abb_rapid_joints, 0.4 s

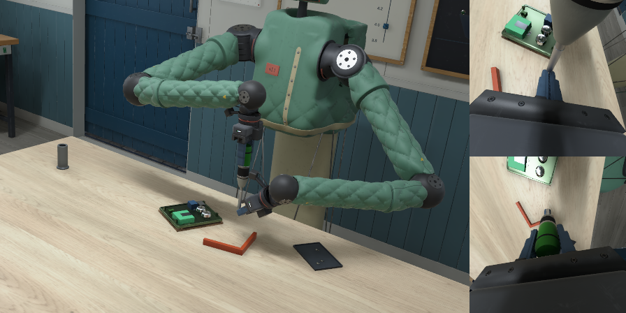R joints 75 12 -78 104 78 -102 -4, 642 176 259, 0 0 -100, -100 -7 0, 36. L joints 29 51 -42 110 98 -71 114, 645 189 85, -13 -74 -66, -98 20 -3, 1. Torso joints 716. Base. Camera 2083 1066 898, -79 -51 -35, -57 82 9
T_ROB_R: MoveAbsJ [75.3,11.8,-77.8,104.2,77.7,-101.9,-4.4], vmax, fine, tool0;
T_ROB_R: g_MoveTo 36.2;
T_ROB_L: MoveAbsJ [28.8,50.7,-41.9,109.7,98.2,-71.0,113.6], vmax, fine, tool0;
T_ROB_L: g_MoveTo 1.0;
Set_torso [715.9];
Set_base [0.0,0.0,0.0];

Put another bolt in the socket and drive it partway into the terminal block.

T_ROB_R: MoveAbsJ [71.8,10.9,-74.0,104.5,74.3,-105.8,45.7], vmax, fine, tool0;
T_ROB_R: g_MoveTo 26.2;
T_ROB_L: MoveAbsJ [28.7,50.7,-41.9,109.7,98.3,-70.9,113.6], vmax, fine, tool0;
T_ROB_L: g_MoveTo 0.0;
